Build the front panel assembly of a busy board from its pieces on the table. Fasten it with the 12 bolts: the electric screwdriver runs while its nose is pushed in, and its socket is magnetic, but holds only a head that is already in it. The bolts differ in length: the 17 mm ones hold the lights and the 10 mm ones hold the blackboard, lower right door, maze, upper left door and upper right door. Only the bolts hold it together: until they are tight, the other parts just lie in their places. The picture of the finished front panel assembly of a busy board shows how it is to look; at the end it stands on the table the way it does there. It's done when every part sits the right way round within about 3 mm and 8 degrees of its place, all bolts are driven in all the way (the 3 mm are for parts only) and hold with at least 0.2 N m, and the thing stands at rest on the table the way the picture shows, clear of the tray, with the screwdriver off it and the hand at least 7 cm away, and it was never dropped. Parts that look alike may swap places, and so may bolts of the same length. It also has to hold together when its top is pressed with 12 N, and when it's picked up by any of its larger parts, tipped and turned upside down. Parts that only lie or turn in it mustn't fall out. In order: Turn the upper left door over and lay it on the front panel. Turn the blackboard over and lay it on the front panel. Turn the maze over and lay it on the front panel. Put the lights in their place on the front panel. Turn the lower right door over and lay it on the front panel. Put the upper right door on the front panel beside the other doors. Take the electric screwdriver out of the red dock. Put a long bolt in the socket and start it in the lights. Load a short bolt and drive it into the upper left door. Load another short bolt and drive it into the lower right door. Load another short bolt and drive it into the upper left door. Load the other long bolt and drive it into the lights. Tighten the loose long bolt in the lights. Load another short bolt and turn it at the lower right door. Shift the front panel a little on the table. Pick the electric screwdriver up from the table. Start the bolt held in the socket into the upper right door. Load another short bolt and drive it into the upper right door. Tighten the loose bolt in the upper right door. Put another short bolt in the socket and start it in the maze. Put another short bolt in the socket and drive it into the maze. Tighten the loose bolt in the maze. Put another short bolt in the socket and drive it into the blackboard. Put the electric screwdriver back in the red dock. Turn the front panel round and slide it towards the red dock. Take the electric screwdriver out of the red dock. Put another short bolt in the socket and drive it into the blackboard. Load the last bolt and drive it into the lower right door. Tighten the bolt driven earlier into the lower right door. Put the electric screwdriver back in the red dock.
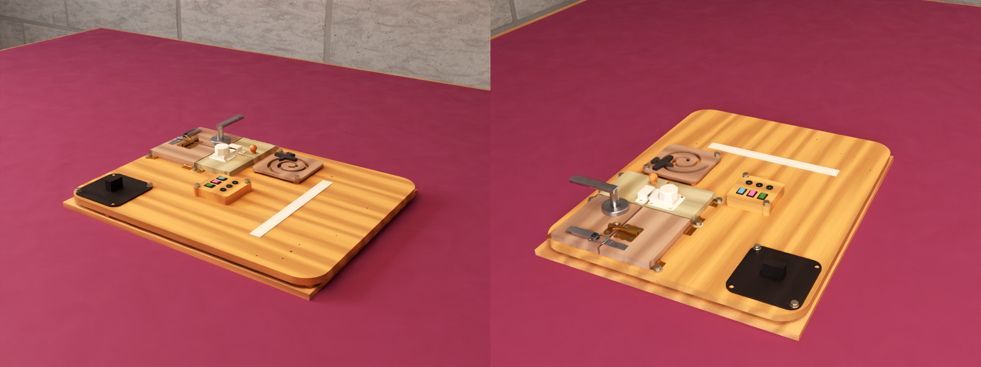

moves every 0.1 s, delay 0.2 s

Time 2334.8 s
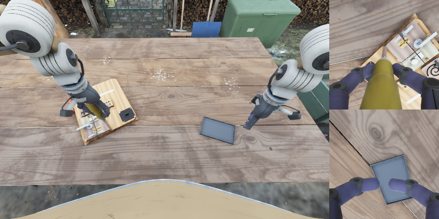C557 R578618311500600500435500424011t500486630i500513631e618527284 L438609316501600500402501520022t500518645i500480646e391528296 E500557

L498499499
L498499498
L499499497
hold
L500499498
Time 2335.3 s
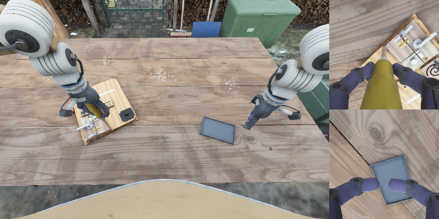C557 R578618311500600500435500424011t500486630i500513631e618527284 L437609316501600500402501520022t500518645i500480646e390528295 E500557

L501499498
L501499499
hold
L500499500
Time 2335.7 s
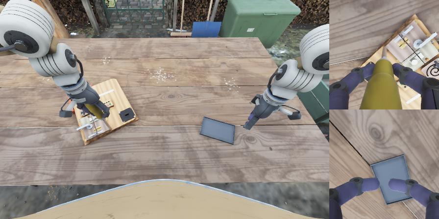C557 R578618311500600500435500424011t500486630i500513631e618527284 L438609315501600500402501519022t500518645i500480646e390528296 E500557

hold
L499499498
L499499498
hold
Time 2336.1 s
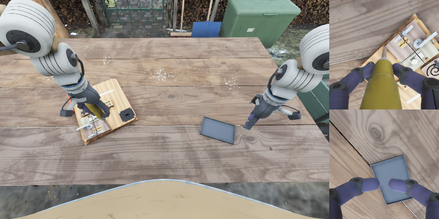C557 R578618311500600500435500424011t500486630i500513631e618527284 L438609316501600500402501520022t500518645i500480646e391528296 E500557

hold
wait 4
L500500499e502497501
L500501499
L499502499e502496501
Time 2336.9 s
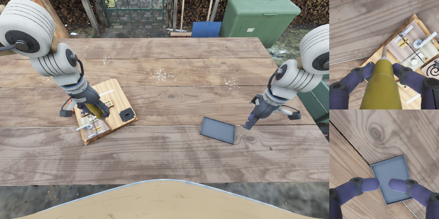C557 R578618311500600500435500424011t500486630i500513631e618527284 L438609316501600500402501520022t500518645i500480646e390528296 E500557

hold
L499502499e502496500
L499503498
L499502498e502496501
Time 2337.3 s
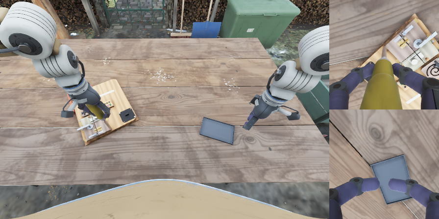C557 R578619311500600500435500424011t500486630i500513631e618527284 L437611316501600500402501520022t500518645i500480646e391528296 E500557

hold
hold
hold
hold
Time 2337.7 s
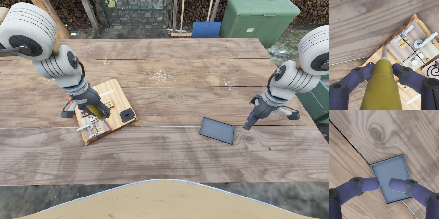C557 R578619311500600500435500424011t500486630i500513631e618528284 L437611316501600500402501520022t500518645i500480646e391526296 E500557

hold
hold
hold
hold
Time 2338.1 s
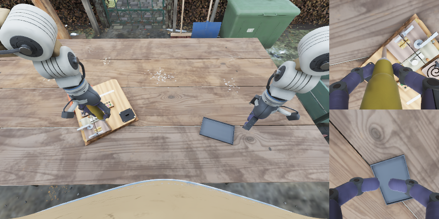C557 R578619311500600500435500424011t500486630i500513631e618528284 L437611316501600500402501520022t500518645i500480646e391526296 E500557

hold
hold
hold
hold
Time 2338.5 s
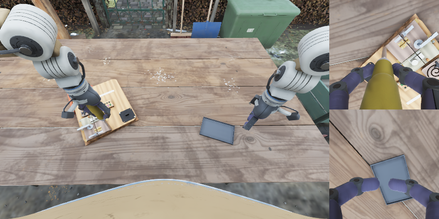C557 R578619311500600500435500424011t500486630i500513631e618528284 L437611316501600500402501520022t500518645i500480646e391526296 E500557

L500500499
L499498499e503495500
L499498499
L500498498e503493500
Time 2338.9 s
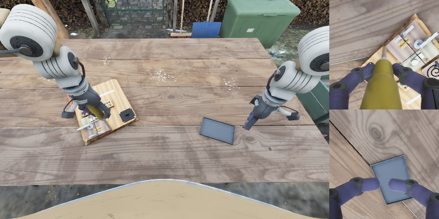C557 R578619311500600500435500424011t500486630i500513631e618528284 L438611316501600500402501520022t500518645i500480646e391526296 E500557

hold
hold
L499498499
hold
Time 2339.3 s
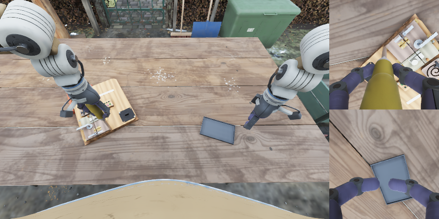C557 R578618311500600500435500424011t500486630i500513631e618527284 L438610316501600500402501520022t500518645i500480646e392522295 E500557

hold
hold
hold
hold
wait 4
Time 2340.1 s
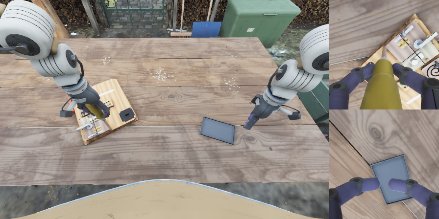C557 R578618311500600500435500424011t500486630i500513631e618527284 L438610316501600500402501520022t500518645i500480646e391522295 E500557

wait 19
L500501498
L500504498
L499506498
L499507499
L499507498
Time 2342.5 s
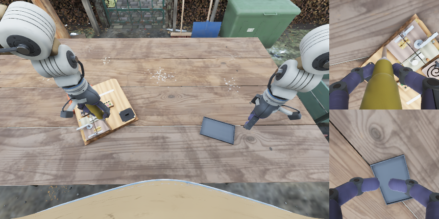C557 R578618311500600500435500424011t500486630i500513631e618527284 L438610316501600500402501520022t500518645i500480646e392522295 E500557

L498508498
L498509498
L498510497
L498511497
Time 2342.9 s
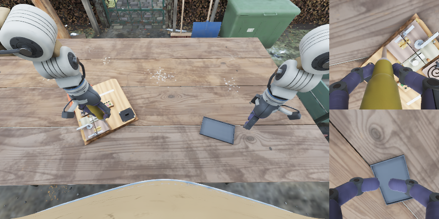C557 R578618311500600500435500424011t500486630i500513631e618527284 L437611316501600500402501520022t500518645i500480646e391523296 E500557

hold
hold
L498511497
hold
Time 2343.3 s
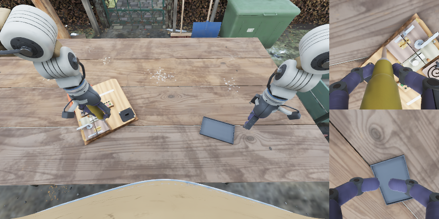C557 R577618311500600500435500424011t500486630i500513631e618527285 L437611316501600500402501519021t500518645i500480646e391523296 E500557

L498511497
hold
L498511497
hold
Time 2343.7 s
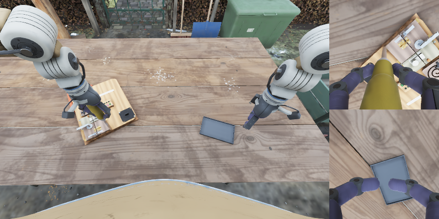C557 R577618311500600500435500424011t500486630i500513631e617527285 L437612316501600500402501519021t500518645i500480646e391523296 E500557

L498511497
hold
hold
hold
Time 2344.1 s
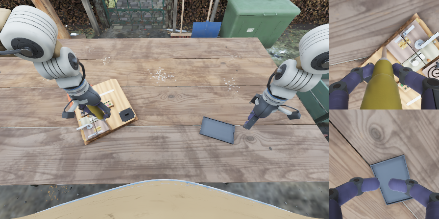C557 R577618311500600500435500424011t500486630i500513631e617527285 L437612317501600500402501519022t500518645i500480646e391523296 E500557

hold
Le495541502
Re500500500
hold
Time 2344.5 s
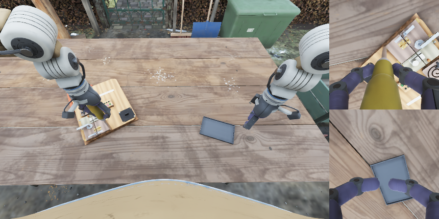C557 R577618311500600500435500424011t500486630i500513631e617527285 L437612317501600500402501519022t500518645i500480646e391523296 E500557

hold
hold
hold
hold
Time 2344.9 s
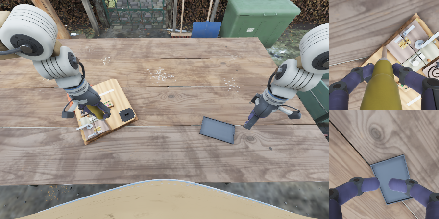C557 R577618311500600500435500424011t500486630i500513631e618527285 L437611316501600500402501519022t500518645i500480646e390531296 E500557

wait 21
L498510497
L499504498
L499497499500499500500e502492500
L499489499e502483499
